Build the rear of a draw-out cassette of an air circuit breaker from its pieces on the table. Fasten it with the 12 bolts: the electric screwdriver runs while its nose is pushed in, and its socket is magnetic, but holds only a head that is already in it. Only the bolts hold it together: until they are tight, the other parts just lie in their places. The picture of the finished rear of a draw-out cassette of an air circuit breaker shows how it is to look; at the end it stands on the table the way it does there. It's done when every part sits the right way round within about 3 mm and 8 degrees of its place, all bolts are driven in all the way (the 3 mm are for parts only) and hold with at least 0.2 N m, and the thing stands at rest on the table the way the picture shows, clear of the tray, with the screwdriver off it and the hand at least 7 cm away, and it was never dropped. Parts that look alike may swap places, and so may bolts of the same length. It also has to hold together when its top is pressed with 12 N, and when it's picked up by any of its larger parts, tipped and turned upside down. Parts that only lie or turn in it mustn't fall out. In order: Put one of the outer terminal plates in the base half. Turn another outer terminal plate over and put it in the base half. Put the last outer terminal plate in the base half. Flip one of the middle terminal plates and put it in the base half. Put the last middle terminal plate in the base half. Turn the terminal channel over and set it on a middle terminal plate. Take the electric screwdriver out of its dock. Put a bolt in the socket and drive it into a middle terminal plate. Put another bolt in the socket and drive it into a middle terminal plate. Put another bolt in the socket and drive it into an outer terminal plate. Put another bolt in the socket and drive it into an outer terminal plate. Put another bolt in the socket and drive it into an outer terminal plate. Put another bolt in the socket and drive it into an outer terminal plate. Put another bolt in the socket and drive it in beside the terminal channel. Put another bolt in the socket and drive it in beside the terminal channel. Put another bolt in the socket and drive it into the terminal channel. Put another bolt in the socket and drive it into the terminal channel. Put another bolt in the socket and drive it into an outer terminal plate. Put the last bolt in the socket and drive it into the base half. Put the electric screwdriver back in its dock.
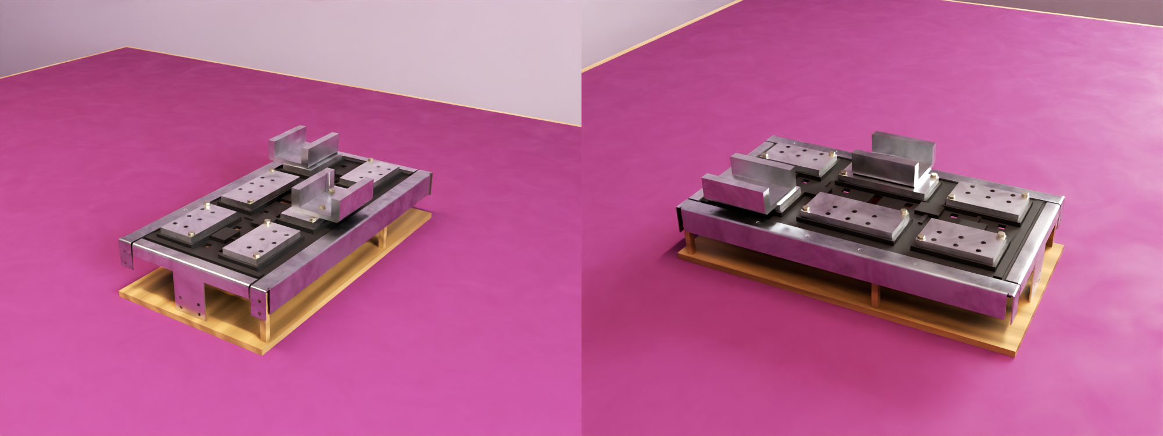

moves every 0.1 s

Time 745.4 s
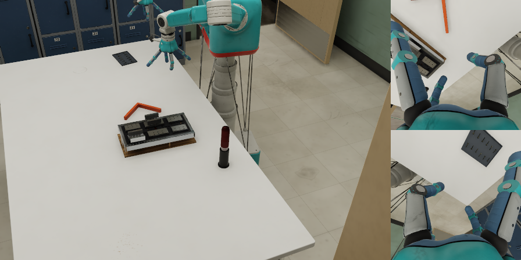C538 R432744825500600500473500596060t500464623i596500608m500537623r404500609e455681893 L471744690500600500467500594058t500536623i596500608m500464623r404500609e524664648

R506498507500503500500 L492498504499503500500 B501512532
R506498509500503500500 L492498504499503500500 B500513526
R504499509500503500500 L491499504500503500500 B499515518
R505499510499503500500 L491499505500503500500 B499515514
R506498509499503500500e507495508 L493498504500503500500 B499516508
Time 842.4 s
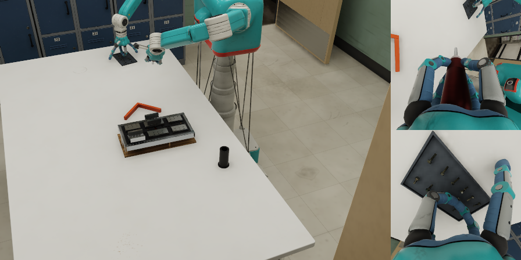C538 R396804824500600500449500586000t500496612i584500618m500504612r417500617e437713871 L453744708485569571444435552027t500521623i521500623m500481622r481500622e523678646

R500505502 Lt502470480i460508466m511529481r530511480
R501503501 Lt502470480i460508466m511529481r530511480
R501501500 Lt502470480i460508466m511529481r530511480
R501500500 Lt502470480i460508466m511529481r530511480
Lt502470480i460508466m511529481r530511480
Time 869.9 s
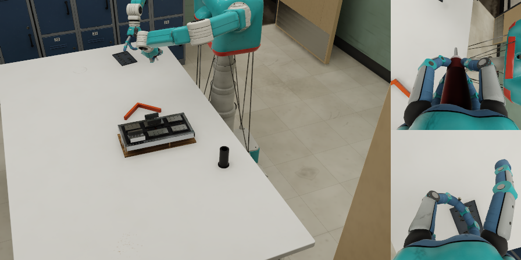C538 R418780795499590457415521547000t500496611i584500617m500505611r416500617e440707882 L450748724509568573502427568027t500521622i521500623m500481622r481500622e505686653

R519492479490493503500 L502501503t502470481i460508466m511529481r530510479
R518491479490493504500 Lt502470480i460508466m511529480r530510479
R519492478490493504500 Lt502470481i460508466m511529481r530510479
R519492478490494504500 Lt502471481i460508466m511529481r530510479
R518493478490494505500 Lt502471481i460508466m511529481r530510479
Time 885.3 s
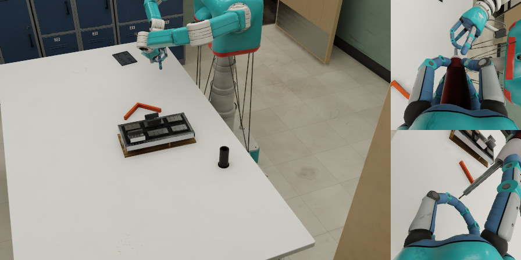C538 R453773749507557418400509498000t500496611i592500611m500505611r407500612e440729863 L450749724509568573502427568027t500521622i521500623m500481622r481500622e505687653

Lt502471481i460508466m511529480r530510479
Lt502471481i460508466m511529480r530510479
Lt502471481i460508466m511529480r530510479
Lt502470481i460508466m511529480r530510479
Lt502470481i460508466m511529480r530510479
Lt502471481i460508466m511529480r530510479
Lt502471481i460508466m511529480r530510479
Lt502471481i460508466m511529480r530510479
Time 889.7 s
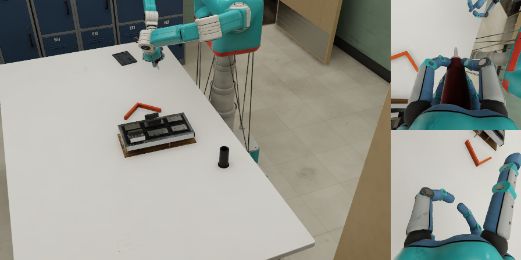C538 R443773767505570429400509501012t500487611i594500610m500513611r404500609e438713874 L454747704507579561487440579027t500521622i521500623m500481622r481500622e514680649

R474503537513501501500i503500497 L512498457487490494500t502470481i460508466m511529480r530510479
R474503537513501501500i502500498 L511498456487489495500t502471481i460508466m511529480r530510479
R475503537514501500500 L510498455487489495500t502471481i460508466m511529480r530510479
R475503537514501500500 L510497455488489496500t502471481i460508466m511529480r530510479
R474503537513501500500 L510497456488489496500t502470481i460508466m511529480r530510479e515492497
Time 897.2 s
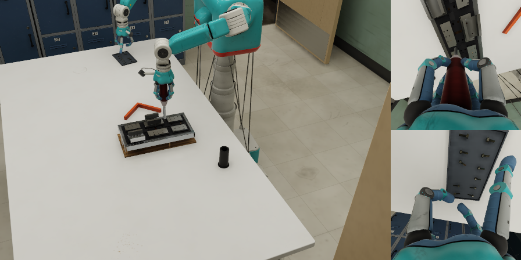C538 R398793832500600500401500512013t500487611i590500614m500513611r404500609e439701879 L468748632499600500428499570026t500521622i521500623m500481622r481500622e537672644

Lt502471482i460508466m511529481r530510479
Lt502471482i460508466m511529481r530510479
Lt502471481i460508466m511529481r530510479
Lt502471481i460508466m511529481r530510479
Lt502471481i460508466m511529481r530510479
Lt502471481i460508466m511529480r530510479
Lt502471481i460508466m511529480r530510479
Lt502471482i460508466m511529481r530510479
Lt502471482i460508466m511529481r530510479
Lt502471481i460508466m511529481r530510479
L501498501t502471481i460508466m511529481r530510479
L502499501t502471481i460508466m511529481r530510479
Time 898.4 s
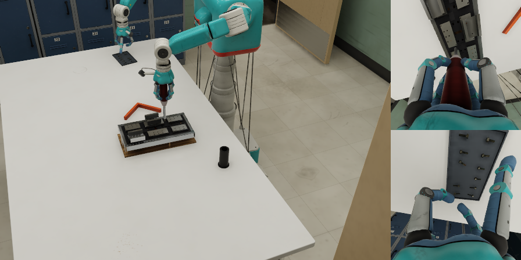C538 R398793832500600500401500512013t500487611i590500614m500513611r404500609e439701879 L468748632499600500428499570026t500521622i521500623m500481622r481500622e537672644

L502502501t502471481i460508466m511529480r530510479
L502506501t502471482i460508466m511529481r530510479
L502509501t502471482i460508466m511529481r530510479
L503511501t502471481i460508466m511529481r530510479
L502510501t502471481i460508466m511529481r530510479
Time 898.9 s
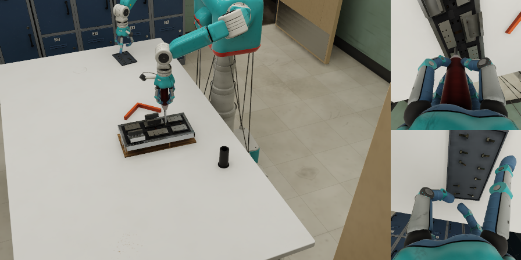C538 R398793832500600500401500512013t500487611i590500614m500513611r404500609e439701879 L469754632499600500428499570026t500521622i521500623m500481622r481500622e536673643

L501508501t502471481i460508466m511529481r530510479
L500504501t502471481i460508466m511529480r530510479
L501501501t502471482i460508466m511529481r530510479
L501499500t502471482i460508466m511529481r530510479
Lt502471481i460508466m511529481r530510479
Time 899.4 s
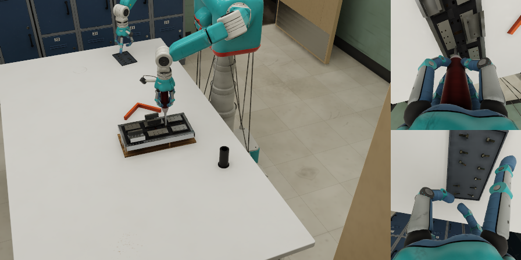C538 R398793832500600500401500512013t500487611i590500614m500513611r404500609e439701879 L469757632499600500428499570026t500521623i521500623m500481622r481500622e535674643

Lt502471481i460508466m511529481r530510479
Lt502471481i460508466m511529481r530510479
Lt502471481i460508466m511529480r530510479
L501497501t502471482i460508466m511529481r530510479
Lt502471482i460508466m511529481r530510479
Lt502471481i460508466m511529481r530510479
Lt502471481i460508466m511529481r530510479
Lt502471481i460508466m511529481r530510479
Lt502471481i460508466m511529480r530510479
Lt502471482i460508466m511529481r530510479
Lt502471482i460508466m511529481r530510479
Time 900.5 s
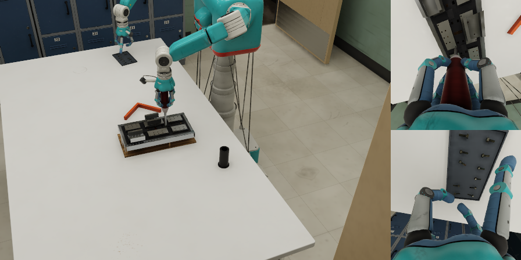C538 R398793832500600500401500512013t500487611i590500614m500513611r404500609e439701879 L469757632499600500428499570026t500521623i521500623m500481622r481500622e535674643

Lt502471481i460508466m511529481r530510479
Lt502471481i460508466m511529481r530510479
Lt502471481i460508466m511529481r530510479
Lt502471481i460508466m511529480r530510479
Lt502471482i460508466m511529481r530510479
Lt502471482i460508466m511529481r530510479
Lt502471481i460508466m511529481r530510479
Lt502471481i460508466m511529481r530510479
Lt502471481i460508466m511529481r530510479
Lt502471481i460508466m511529481r530510479
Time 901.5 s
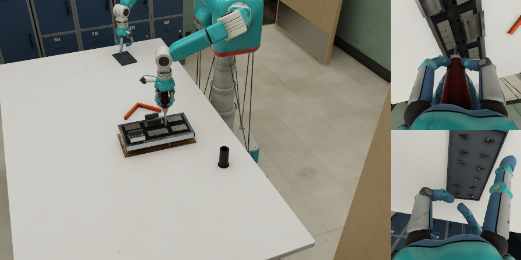C538 R398793832500600500401500512013t500487611i590500614m500513611r404500609e439701879 L469757632499600500428499570026t500521622i521500623m500481622r481500622e535674643

Lt502471482i460508466m511529481r530510479
Lt502471482i460508466m511529481r530510479
Lt502471481i460508466m511529481r530510479
Lt502471481i460508466m511529481r530510479
Lt502471481i460508466m511529481r530510479
Lt502471481i460508466m511529481r530510479
Lt502471482i460508466m511529481r530510479
Lt502471482i460508466m511529481r530510479
Lt502471481i460508466m511529481r530510479
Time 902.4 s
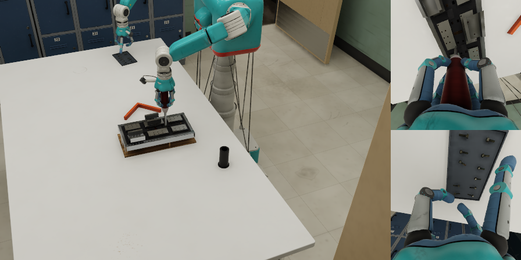C538 R398793832500600500401500512013t500487611i590500614m500513611r404500609e439701879 L469757632499600500428499570026t500521623i521500623m500481622r481500622e535674643

Lt502471481i460508466m511529481r530510479
Lt502471481i460508466m511529481r530510479
Lt502471481i460508466m511529481r530510479
Lt502471482i460508466m511529481r530510479
Lt502471482i460508466m511529481r530510479
Lt502471481i460508466m511529481r530510479
Lt502471481i460508466m511529481r530510479
Lt502471481i460508466m511529481r530510479
Lt502471481i460508466m511529481r530510479
Lt502471482i460508466m511529481r530510479
Lt502471482i460508466m511529481r530510479
Lt502471481i460508466m511529481r530510479
Lt502471481i460508466m511529481r530510479
Lt502471481i460508466m511529481r530510479
Lt502471481i460508466m511529481r530510479
Lt502471481i460508465m511529480r530510479
Lt502471481i460508465m511529480r530510479
Lt502471482i460508466m511529481r530510479
Lt502471482i460508466m511529481r530510479
Lt502471481i460508466m511529481r530510479
Lt502471481i460508466m511529481r530510479
Lt502471481i460508466m511529481r530510479
Lt502471481i460508466m511529481r530510479
Lt502471482i460508466m511529481r530510479
Lt502471482i460508466m511529481r530510479
Lt502471481i460508466m511529481r530510479
Lt502471481i460508466m511529481r530510479
Lt502471481i460508466m511529481r530510479
Lt502471481i460508466m511529481r530510479
Lt502471482i460508466m511529481r530510479
Lt502471482i460508466m511529481r530510479
Lt502471481i460508466m511529481r530510479
Lt502471481i460508466m511529481r530510479
Lt502471481i460508466m511529481r530510479
Lt502471481i460508466m511529481r530510479
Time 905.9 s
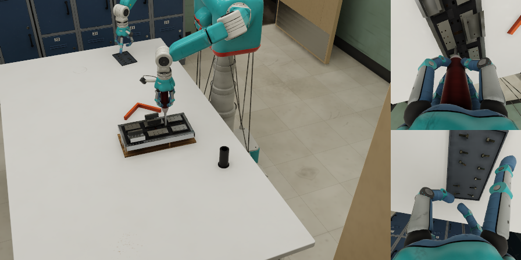C538 R398793832500600500401500512013t500487611i590500614m500513611r404500609e439701879 L469757632499600500428499570026t500521622i521500623m500481622r481500622e535674643

Lt502471482i460508466m511529481r530510479
L501498501t502471482i460508466m511529481r530510479
L501499501t502471481i460508466m511529481r530510479
L500500501t502471481i460508466m511529481r530510479
L500500500t502471481i460508466m511529481r530510479
L501500501t502471481i460508466m511529481r530510479
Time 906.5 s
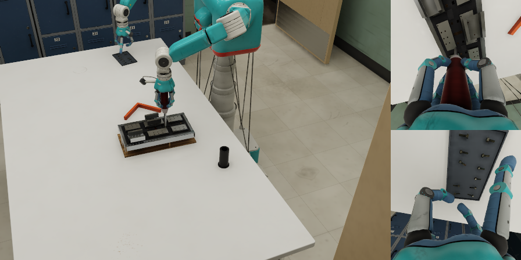C538 R398793832500600500401500512013t500487611i590500614m500513611r404500609e439701879 L469758632499600500428499570026t500521622i521500623m500481622r481500622e535675643

L501499501t502471481i460508466m511529481r530510479e498498501
L501499501t502471481i460508466m511529481r530510479
L501499501t502471482i460508466m511529481r530510479
L502501500t502470481i460508466m511529481r530510479
L502501500t502471481i460508466m511529481r530510479
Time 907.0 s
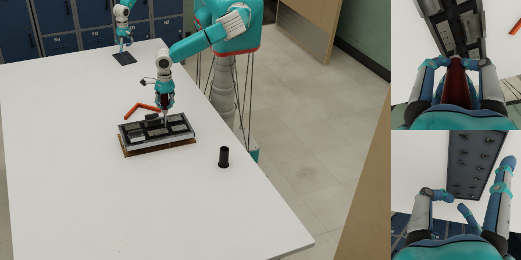C538 R398793832500600500401500512013t500487611i590500614m500513611r404500609e439701879 L469760633499600500428499570026t500521623i521500623m500481622r481500622e534675643

L501501500501499500500t502471481i460508465m511529480r530510479
L501501501t502471482i460508466m511529481r530510479
L501501501500500500500t502470481i460508466m511529481r530510479
L501498500t502470480i460508466m511529480r530510479
L501497500t502471481i460508466m511529481r530510479
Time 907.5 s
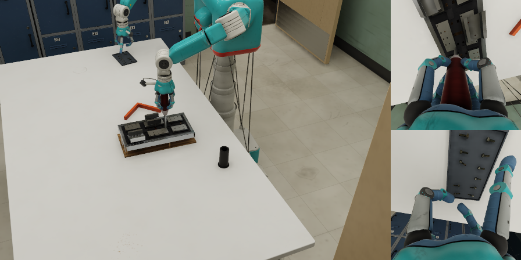C538 R398793832500600500401500512013t500487611i590500614m500513611r404500609e439701879 L469760632499600500428499569026t500521622i521500623m500481622r481500622e534675643

Lt502471481i460508465m511529480r530510479
Lt502471481i460508465m511529480r530510479
Lt502471481i460508466m511529481r530510479
Lt502471481i460508466m511529481r530510479
Lt502471481i460508466m511529481r530510479
Lt502471481i460508466m511529481r530510479
L501498501t502471481i460508466m511529481r530510479
L501500501t502471481i460508466m511529481r530510479
L501502501t502471481i460508466m511529481r530510479
L501504501t502471481i460508466m511529481r530510479
Lt502471481i460508466m511529481r530510479
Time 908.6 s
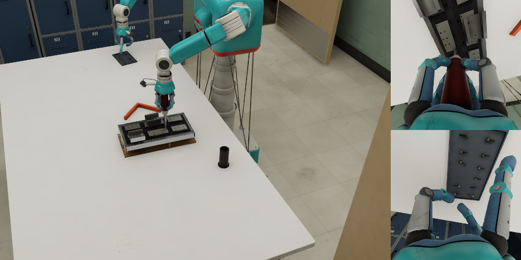C538 R398793832500600500401500512013t500487611i590500614m500513611r404500609e439701879 L469761633499600500428499569026t500521622i521500622m500481622r481500622e534675643

Lt502471481i460508466m511529481r530510479
L501502501t502471481i460508466m511529481r530510479
Lt502471481i460508466m511529481r530510479
Lt502471481i460508466m511529481r530510479
L501502500t502471481i460508466m511529481r530510479e503509497
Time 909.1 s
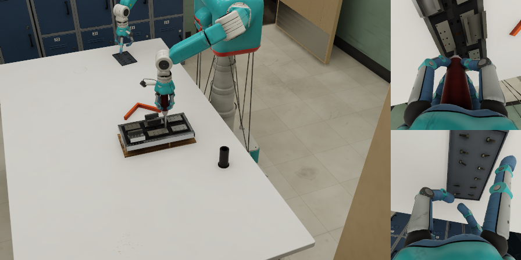C538 R398793832500600500401500512013t500487611i590500614m500513611r404500609e439702879 L469761633499600500428499569026t500521622i521500622m500481622r481500622e534675643

L501503500t502471481i460508466m511529480r530510479
L502504500t502470481i460508466m511529481r530510480
L501504501t502471481i460508465m511529480r530510479
L501505501t502471481i460508466m511529481r530510479
Lt502471481i460508466m511529481r530510479
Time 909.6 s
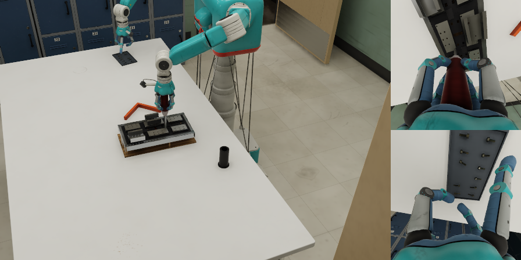C538 R398793832500600500401500512013t500487611i590500614m500513611r404500609e439702879 L469762633499600500428499569026t500521622i521500622m500481622r481500622e534677642

L501505500t502471481i460508466m511529481r530510479
Lt502471481i460508466m511529481r530510479
Lt502471481i460508466m511529481r530510479
L502506500t502471481i460508466m511529481r530510479
Lt502471481i460508466m511529481r530510479
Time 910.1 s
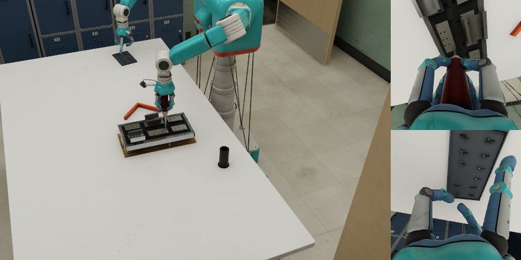C538 R398793832500600500401500512013t500487611i590500614m500513611r404500609e439702879 L469762633499600500428499569026t500521622i521500622m500481622r481500622e534678642

Lt502471481i460508466m511529481r530510479
Lt502471481i460508466m511529481r530510479
Lt502471481i460508466m511529481r530510479
Lt502471481i460508466m511529481r530510479
Lt502471481i460508466m511529481r530510479
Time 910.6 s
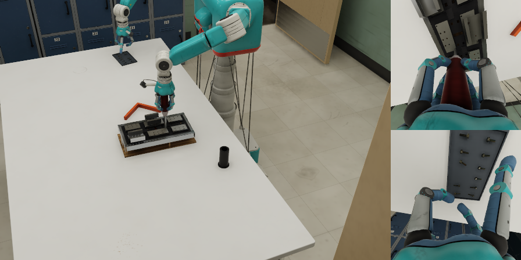C538 R398793832500600500401500512013t500487611i590500614m500513611r404500609e439702879 L469762633499600500428499569026t500521622i521500622m500481622r481500622e534678642

Lt502471481i460508466m511529481r530510479
L501506500t502471481i460508466m511529481r530510479
Lt502471481i460508466m511529481r530510479
Lt502471481i460508466m511529481r530510479
Lt502471481i460508466m511529480r530510479
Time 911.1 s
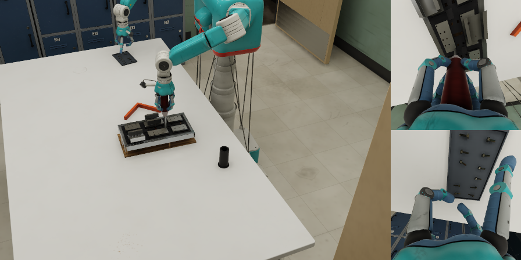C538 R398793832500600500401500512013t500487611i590500614m500513611r404500609e439702879 L469762633499600500428499569026t500521622i521500622m500481622r481500622e534678642

Lt502471481i460508466m511529480r530510479
Lt502471481i460508466m511529481r530510479
Lt502471481i460508466m511529481r530510479
Lt502471481i460508466m511529481r530510479
L502506501t502471481i460508466m511529481r530510479
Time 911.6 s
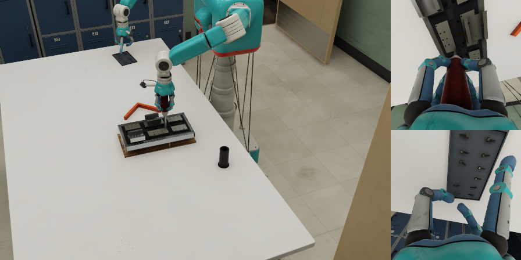C538 R398793832500600500401500512013t500487611i590500614m500513611r404500609e439702879 L468762633499600500428499569026t500521622i521500622m500481622r481500622e534678642

Lt502471481i460508466m511529481r530510479
Lt502471481i460508466m511529481r530510479
Lt502471481i460508466m511529481r529510479
Lt502471481i460508466m511529481r529510479
Lt502471481i460508466m511529481r529510480
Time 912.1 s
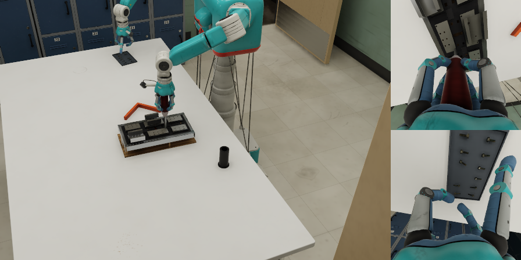C538 R398793832500600500401500512013t500487611i590500614m500513611r404500609e439702879 L469762633498600499428499569026t500521622i521500622m500481622r481500622e534678642

Lt502471481i460508466m511529481r529510480
L501506500t502471481i460508466m511529481r529510480
Lt502471481i460508466m511529481r529510480
Lt502471481i460508466m511529481r530510480
Lt502471481i460508466m511529481r530510480
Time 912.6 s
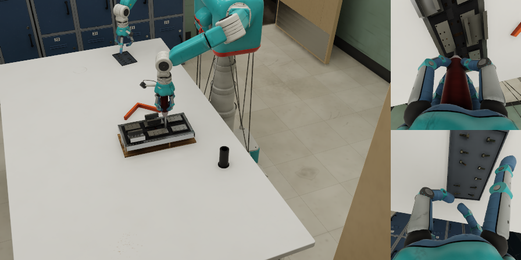C538 R398793832500600500401500512013t500487611i590500614m500513611r404500609e439702879 L468763633499600500428499569026t500521622i521500622m500481622r481500622e534678642

Lt502471481i460508466m511529481r529510480
L502506500t502471481i460508466m511529481r529510480
Lt502471481i460508466m511529481r529510480
Lt502471481i460508466m511529481r530510480
Lt502471481i460508466m511529481r529510480
Lt502471481i460508466m511529481r529510480
Lt502471481i460508466m511529481r529510480
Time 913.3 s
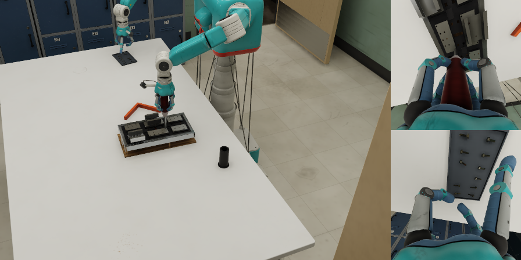C538 R398793832500600500401500512013t500487611i590500614m500513611r404500609e439702879 L468763633498600500428499569026t500521622i521500622m500481622r481500622e534678642

Lt502471481i460508466m511529481r529510480
Lt502471481i460508466m511529481r529510480
Lt502471481i460508466m511529481r529510480
Lt502471481i460508466m511529481r529510480
Lt502471481i460508466m511529481r529510480
Lt502471481i460508466m511529481r529510480
Lt502471481i460508466m511529481r529510480
Lt502471481i460508466m511529481r529511480
Lt502471481i460508466m511529481r529511480
Lt502471481i460508466m511529481r529511480
Lt502471481i460508466m511529481r529511480
Lt502471481i460508466m511529481r529511480
Lt502471481i460508466m511529481r529511480
Lt502471481i460508466m511529481r529511480
R500499499500501500500 Lt502471481i460508466m511529481r529511480
R500499499500505500500 Lt502471481i460508466m511529481r529511480
R501499499500511500500 Lt502471481i460508466m511529481r529511480
R501500499500520500500 Lt502471481i460508466m511529481r529511481
R501501499500528500500 Lt502471481i460508466m511529481r529511481
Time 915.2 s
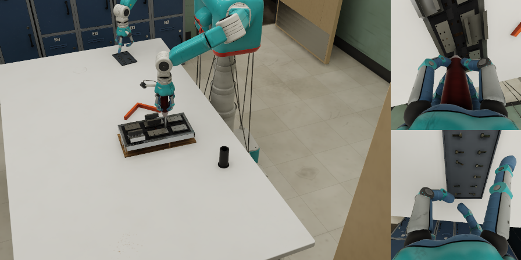C538 R398793832499600499404500529013t500487611i590500614m500513611r404500609e439702879 L469763633498600500428499569026t500521622i521500622m500481622r481500622e534678642

R501501499500535500500 Lt502471481i460508466m511529481r529511481
R502501498500540500500 Lt502471481i460508466m511529481r529511481
R502502498500542500500 Lt502471481i460508466m511529481r529511481
R501503499500541500500e498499496 Lt502471481i460508466m511529481r529511481
R501505499500536500500 Lt502471481i460508466m511529481r529511481
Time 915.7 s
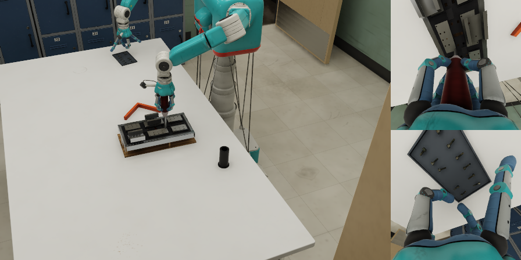C538 R399795832499600500448500585013t500487611i590500614m500513611r404500609e438702878 L469763633498600500428499569026t500521622i521500622m500481622r481500622e534678642

R501507497500529500500 Lt502471481i460508466m511529481r529511481
R501511498500519500500 Lt502471481i460508466m511529481r529511481
R501515499500510500500 Lt502471481i460508466m511529481r529511481
R501515500500504500500 Lt502471481i460508466m511529481r529511481
R501513500 Lt502471481i460508466m511529481r529511481
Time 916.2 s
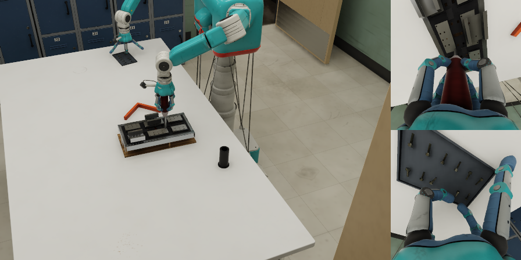C538 R399802831500600500478500597013t500487611i590500614m500513611r404500609e438706876 L469763633498600500428499569026t500521622i521500622m500481622r481500622e534678642

R500510500 Lt502471481i460508466m511529481r529511481
R500507500 Lt502471481i460508466m511529481r529511481
R499504499 Lt502471481i460508466m511529481r529511481
Lt502471481i460508466m511529481r529511481
R500499500 Lt502471481i460508466m511529481r529511481
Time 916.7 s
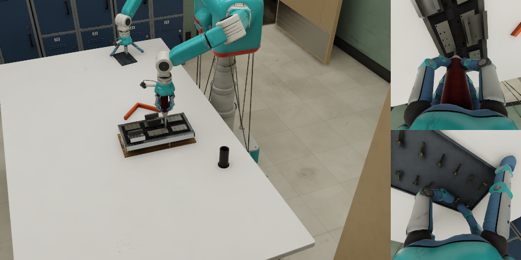C538 R399807831499600500478500597013t500487611i590500614m500513611r404500609e437709875 L469763633498600500428499569026t500521622i521500622m500481622r481500622e534678642

Lt502471481i460508466m511529481r529511481
Lt502471481i460508466m511529481r529511481
Lt502471481i460508466m511529481r529511481
Lt502471481i460508466m511529481r529511481
R500499499 Lt502471481i460508466m511529481r529511481
Lt502471481i460508466m511529481r529511481
Lt502471481i460508466m511529481r529511481
R500500500 Lt502471481i460508466m511529481r529511481
R500501500 Lt502471481i460508466m511529481r529511481
R501502499 Lt502471481i460508466m511529481r529511481
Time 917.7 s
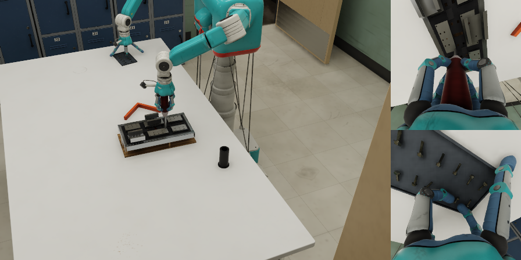C538 R399807832499600500477500597012t500487611i590500614m500513610r404500609e437709875 L469763633498600500428499569026t500521622i521500622m500481622r481500622e534678642

Lt502470481i460508466m511529481r529511481
R501502500t500499501 Lt502470481i460508466m511529481r529511481
Lt502471481i460508466m511529481r529511481
Rm500501502 Lt502471481i460508466m511529481r529511481
Rt500498502 Lt502470481i460508466m511529481r529511481
Re502505501 Lt502470481i460508466m511529481r529511481
Lt502470480i460508465m511529481r529511481
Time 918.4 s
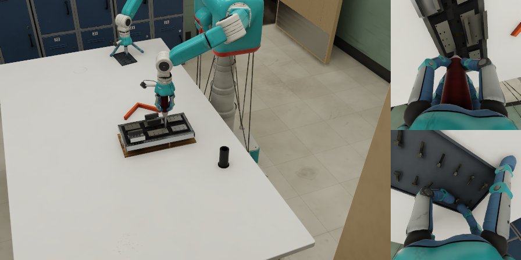C538 R399807832499600500478500597012t500487610i590500614m500512610r404500609e438710875 L469763633498600500428499569026t500521622i521500622m500481622r481500622e534678642

Rt500498502m500501502 Lt502470480i460508465m511529481r529511481
Lt502471480i460508466m511529481r529511481
Rm500502503 Lt502471480i460508466m511529481r529511481
Rt500498503 Lt502471481i460508466m511529481r529511481
Lt502471481i460508466m511529481r529511481
Lt502471481i460508466m511529481r529511481
Rm500503503 Lt502471481i460508466m511529481r529511481
Lt502471481i460508466m511529481r529511481
Rt500497503 Lt502471481i460508466m511529481r529511481
Lt502471481i460508466m511529481r529511481
Lt502471481i460508466m511529481r529511481
Rt500496502 Lt502471481i460508466m511529481r529511481
Lt502471481i460508466m511529481r529511481
Rm500504503 Lt502471481i460508466m511529481r529511481
Lt502471481i460508466m511529481r529511481
Lt502471480i460508465m511529481r529511481
Rt500497503 Lt502471480i460508465m511529481r529511481
Lt502471481i460508466m511529481r529511481
Rm500505503 Lt502471481i460508466m511529481r529511481
Lt502471481i460508466m511529481r529511481
Lt502471481i460508466m511529481r529511481
Lt502471480i460508465m511529481r529511481
Lt502470480i460508465m511529481r529511481
Lt502471481i460508466m511529481r529511481
Lt502471481i460508466m511529481r529511481
Rm500505503 Lt502471481i460508466m511529481r529511481
Lt502470480i460508465m511529481r529511481
Lt502470480i460508465m511529481r529511481
Lt502471480i460508465m511529481r529511481
Rt500504501i506500495m500497501 Lt502471480i460508466m511529481r529511481
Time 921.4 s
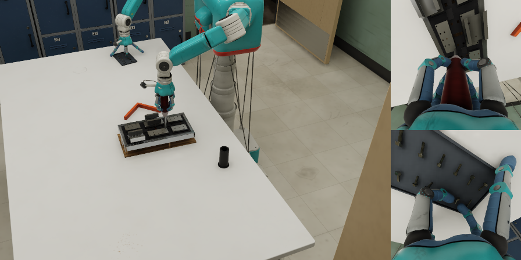C538 R399807831499600500477500597013t500487611i590500614m500513611r404500609e438710875 L469763633498600500428499569026t500521622i521500622m500481622r481500622e534677642

Rm500496500 Lt502471481i460508466m511529481r529511482
R500502501t500505500m500495500 Lt502470481i460508466m511529481r529511482
R500501501t500505500m500495500 Lt502470481i460508466m511529482r529511482
Rt500504501m500496501 Lt502471480i460508466m511529481r529511481
Rt500504501m500496501 Lt502471480i460508466m511529481r529511481
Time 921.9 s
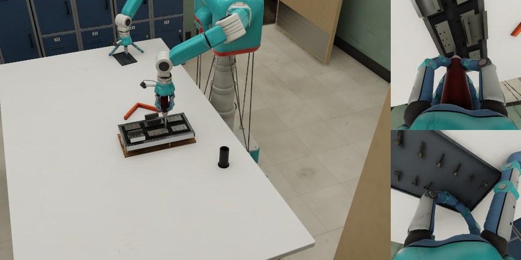C538 R399807832499600500477500597000t500494611i596500609m500507611r404500609e438710875 L469763633498600500428499569026t500521622i521500622m500481622r481500622e534677642

Rt500501499m500498498 Lt502471481i460508466m511529481r529511481
Rt500502497i499500501m500496496r501500501 Lt502470481i460508466m511529481r529511481
Rt500504497m500493496r502500501 Lt502470481i460508466m511529481r529511481
Ri498500502m500494497r502500502e501506502 Lt502471480i460508466m511529481r529511481
Rm500493497 Lt502471480i460508466m511529481r529511481
